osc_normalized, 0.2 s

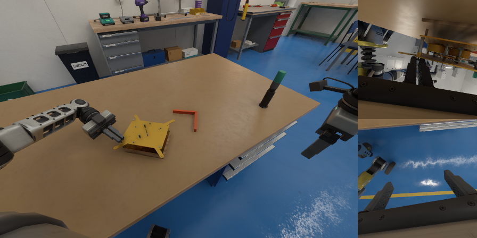R 423 -300 195, 0 0 -100, 79 -61 0, 108. L 370 317 85, -26 -91 -32, 96 -28 0, 6. Base. Head 14 45. Camera 119 19 504, 69 17 -71, 24 -97 0

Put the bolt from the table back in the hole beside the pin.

[0.000, 0.000, 0.000, 0.000, 0.000, 0.000, -0.96, 0.000, 0.000, 0.000, 0.000, 0.008, 0.006, 0.62, 0.000, 0.000, 0.000, 0.000, 0.000]
